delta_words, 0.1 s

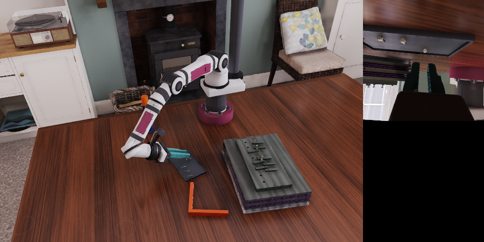R -26 804 876, 77 50 40, -47 0 88, 12. Camera 1604, -3 59 81, 100 5 0

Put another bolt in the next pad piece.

R down 2
